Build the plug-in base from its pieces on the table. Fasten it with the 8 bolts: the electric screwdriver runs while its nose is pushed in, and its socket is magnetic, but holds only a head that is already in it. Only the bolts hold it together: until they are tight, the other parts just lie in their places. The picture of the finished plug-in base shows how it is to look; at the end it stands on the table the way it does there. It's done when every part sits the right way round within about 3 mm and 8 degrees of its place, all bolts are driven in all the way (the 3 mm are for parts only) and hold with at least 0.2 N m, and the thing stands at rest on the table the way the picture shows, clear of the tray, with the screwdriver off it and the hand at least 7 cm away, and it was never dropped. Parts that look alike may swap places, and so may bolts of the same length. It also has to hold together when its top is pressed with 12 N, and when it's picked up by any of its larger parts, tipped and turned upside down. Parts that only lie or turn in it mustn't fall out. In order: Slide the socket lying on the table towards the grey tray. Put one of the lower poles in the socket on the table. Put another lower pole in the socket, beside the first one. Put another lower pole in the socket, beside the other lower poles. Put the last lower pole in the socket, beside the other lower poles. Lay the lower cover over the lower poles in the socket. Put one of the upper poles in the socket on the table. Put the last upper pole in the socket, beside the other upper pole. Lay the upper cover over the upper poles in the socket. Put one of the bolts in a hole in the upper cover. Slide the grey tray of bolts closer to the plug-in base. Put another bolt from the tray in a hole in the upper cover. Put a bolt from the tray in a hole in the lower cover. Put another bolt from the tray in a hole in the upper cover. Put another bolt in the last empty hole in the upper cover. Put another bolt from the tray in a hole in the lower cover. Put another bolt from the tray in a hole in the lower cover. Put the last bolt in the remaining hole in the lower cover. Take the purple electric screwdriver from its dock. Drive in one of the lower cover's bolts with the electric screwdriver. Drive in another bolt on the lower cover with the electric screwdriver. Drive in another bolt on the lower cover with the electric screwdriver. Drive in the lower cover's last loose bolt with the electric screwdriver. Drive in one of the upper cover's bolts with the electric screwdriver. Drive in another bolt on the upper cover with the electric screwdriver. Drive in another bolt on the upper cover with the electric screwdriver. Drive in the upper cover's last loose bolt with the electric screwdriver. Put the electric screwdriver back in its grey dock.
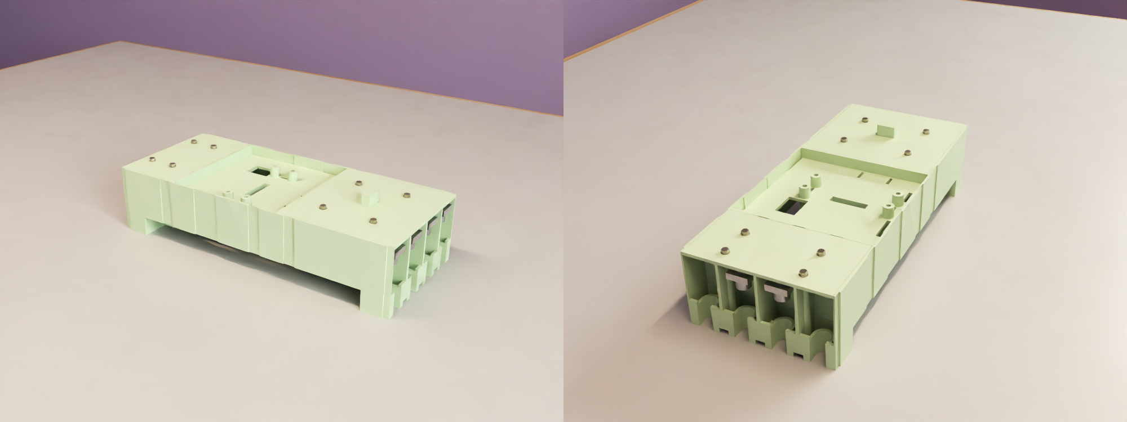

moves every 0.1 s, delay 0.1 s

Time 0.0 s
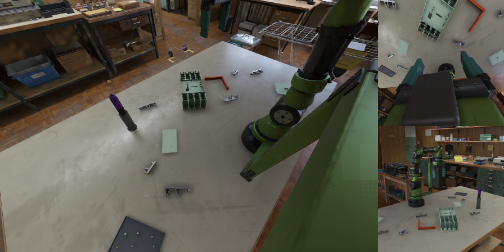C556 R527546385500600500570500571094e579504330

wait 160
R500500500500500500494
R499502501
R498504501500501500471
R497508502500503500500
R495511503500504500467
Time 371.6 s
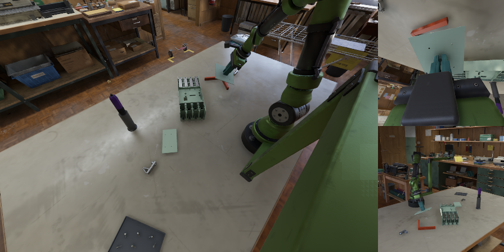C556 R555607417467591523494523403007e579506342

R453497499496497491500
R454498497495498491500
R454499496495498490500
R454499496494498490500
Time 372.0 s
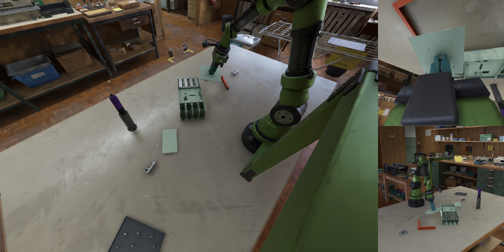C556 R534606416479597516501516401007e568509344

R455499496494497489500
R455501496494497489500
R458503495494498490500
R463506494494498491500
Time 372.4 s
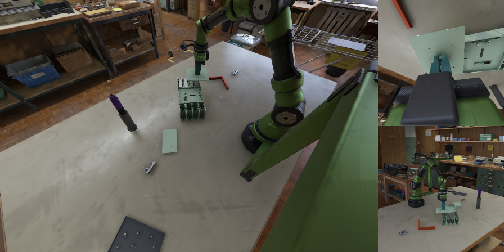C556 R514606414496600506506506400007e553517347

R472511495495498494500
R485515497497499497500
R494514499
R498510500
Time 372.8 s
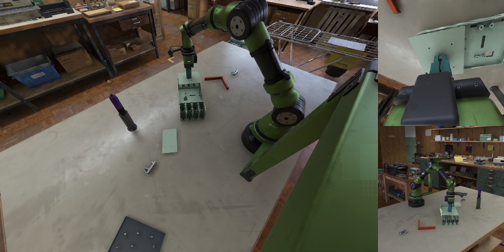C556 R504611412504600500509500400007e542527351

R500506500
hold
R500500500500500499500
R500500500
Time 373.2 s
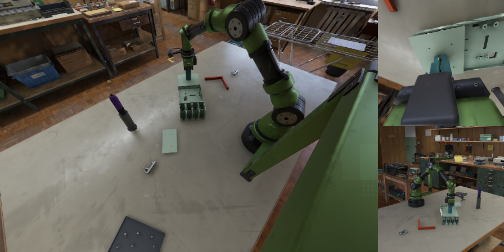C556 R504613412504600500509500400007e541528352

hold
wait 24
R500501501
R501503501501500500500
R501505501
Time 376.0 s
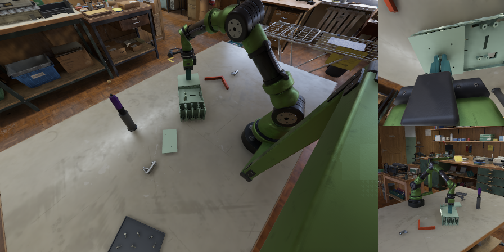C556 R504613413505600500509500400007e541528352

R500505501
R500504501
hold
R499500500
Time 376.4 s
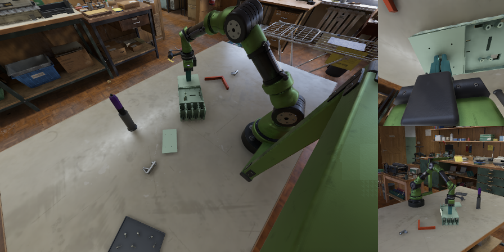C556 R504615413505600501509500400007e541529352

R498500500
R498501500500500501500
R500501500500500502500
R500502500500500503500
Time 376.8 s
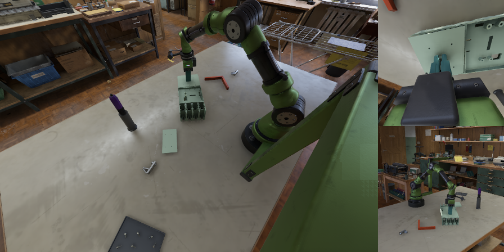C556 R503616413504600501509500400007e540529352

R500502500500500503500
R500502499500500502500
hold
R501501499
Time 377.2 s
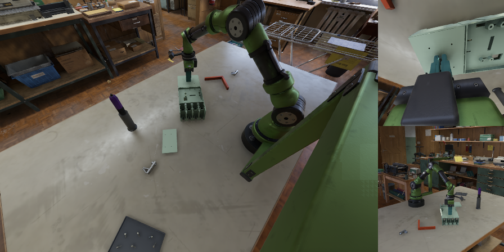C556 R503616413500600501509501400007e542528352

R501501499
R500501498
R500501498
hold
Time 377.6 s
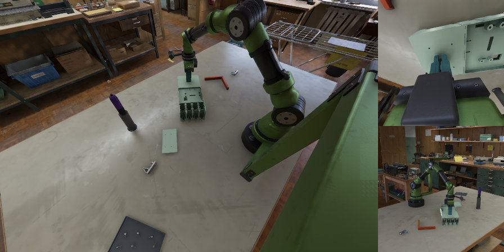C556 R504616413500600501509501400007e542528352

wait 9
R500501499499500500514
R500501499499500500513
R500500499500500500500
R500496499
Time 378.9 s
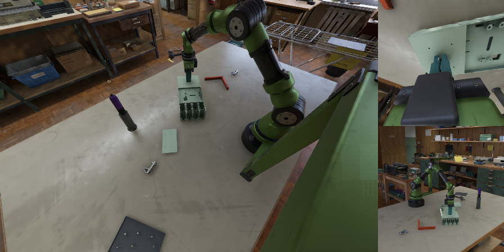C556 R504616412500600500509500400009e542528352

R501490500
R501483500
R500479500
R500481500
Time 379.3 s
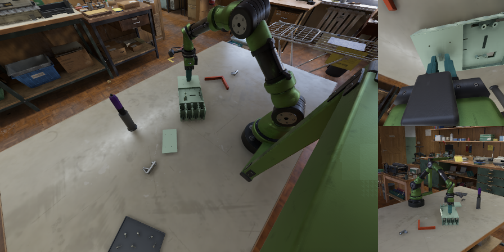C556 R504611412500600501509501400020e543526351

R500487500
R500493500
hold
hold
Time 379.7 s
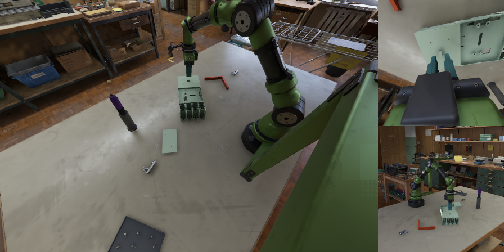C556 R504606412500600501509501400020e544524350

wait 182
R498501496499499501504
R496501490498498502500
R493501478496495503516
R489502465493492505500
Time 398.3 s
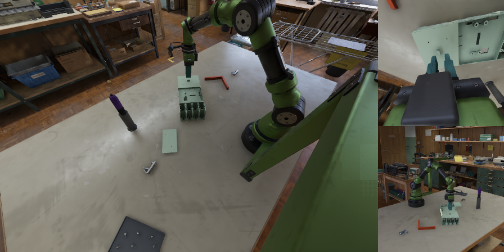C556 R503607410499600499510499401021e545524350

R486502457492490507500
R486502454492490508500
R486502452491489508500
R486503451491489508500
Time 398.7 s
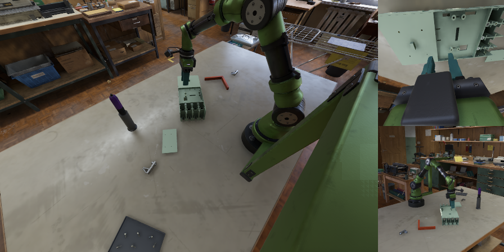C556 R498607393490599488524490403036e549519345

R486503451492489509500
R487502450492489510500
R488501451492490510500
R487501452492490510500
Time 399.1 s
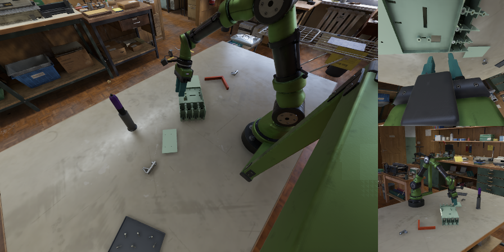C556 R491609371480594473542483411036e552515341

R486502452492490510500
R486502453493491510500
R486502453493491510500
R486501453494491510500
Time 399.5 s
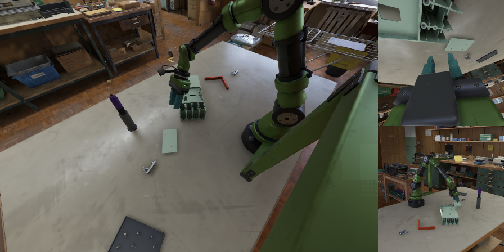C556 R486609350471587459557482420036e554513339

R486501453494491511500
R485501452494492511500
R485502452494493510500
R485501452495492510500
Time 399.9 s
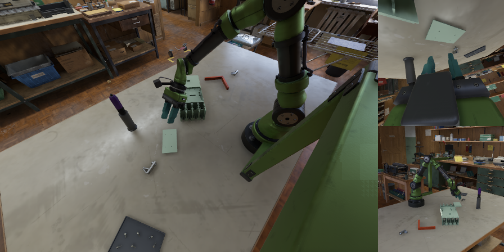C556 R479610329464577448570485430036e553513337

R486501453495493511500
R486502454495493511500
R486503454495494510500
R486502454495494510500
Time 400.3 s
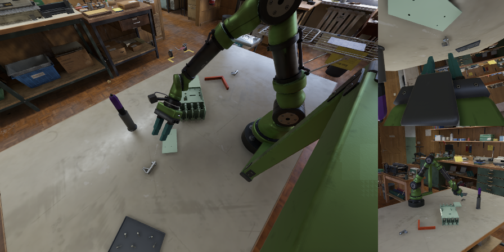C556 R473611308459567438579492440036e549516337

R489505460496495509500
R493511470498497506500
R497513482499498504500
R499512493499499502500
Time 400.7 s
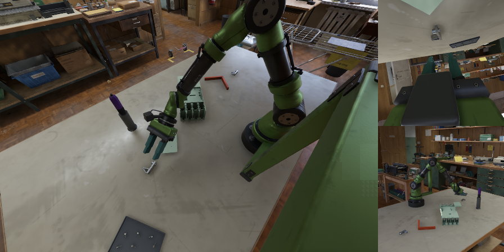C556 R468614290457558431584499446036e542521337

R500509499
hold
hold
hold
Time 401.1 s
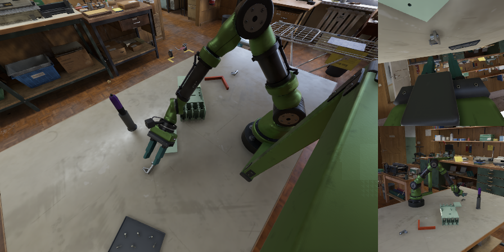C556 R468618288456557430585500447036e539523338

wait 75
R500502500
R499506499500498500500
R498512498500496500500
R497518498500495500500
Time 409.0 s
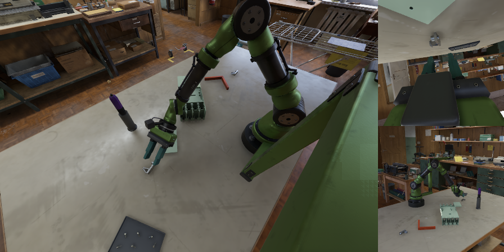C556 R467619288458557430586500448036e539524338

R497521498500496500500
R497520499500497500500
R498516500500498500500
R500513500
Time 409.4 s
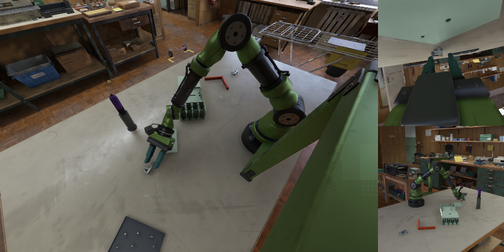C556 R466628288462557427588500453036e532531340

R500508500
R500504500
hold
R500501499
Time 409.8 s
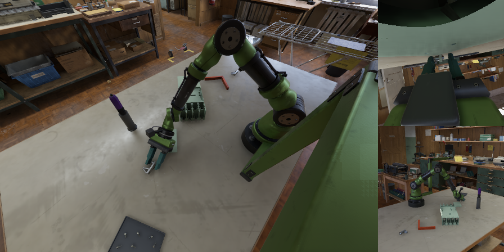C556 R466631288462557427589500454036e530534341

R500500499500500500464
R500500500
hold
hold
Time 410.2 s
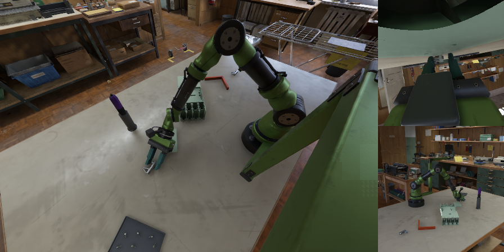C556 R466631287462557427589500454031e530534341

hold
hold
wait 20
R500499500
R500495500
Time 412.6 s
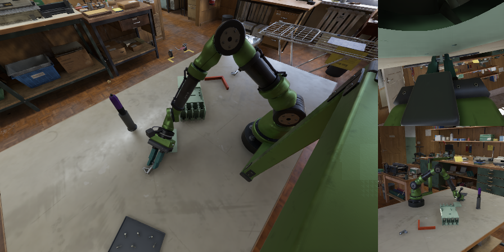C556 R466631288462557427589500454018e530534341

R500490500
R501482502501499500500
R502477507503499501500
R503475517507498502500
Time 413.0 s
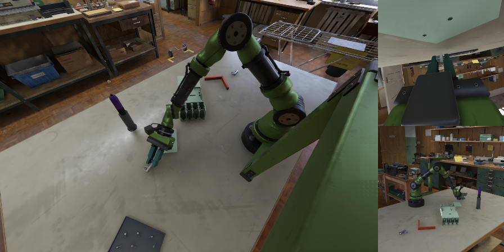C556 R466625288462558428589501454018e533531340

R505476527510497503500
R507479533513496504500
R508482536515496504500
R508484537515495503500
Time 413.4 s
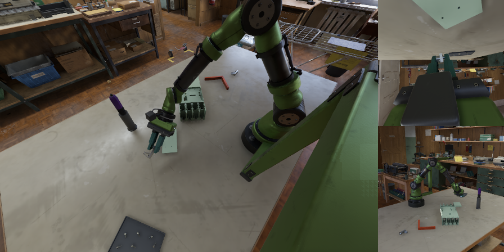C556 R469616300462568437591513460018e542521337

R509485537515495503500
R510485537515494503500
R511486537515494503500
R510486537515494503500
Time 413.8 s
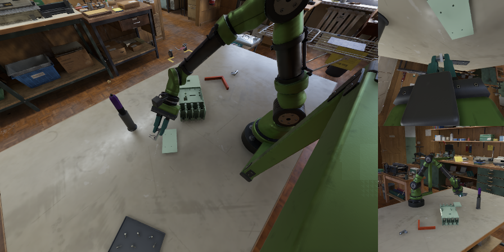C556 R473609317463579450592525472018e552514334

R511487536515494503500
R511488536515494502500
R511489536515494502500
R511489536514493502500
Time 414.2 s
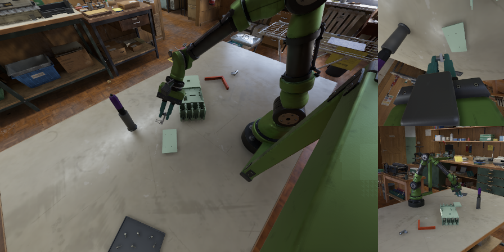C556 R478603333464587466593534487018e559510332

R512490536514493502500
R514490539515493502500
R516492540515492502500
R516493540515492501500
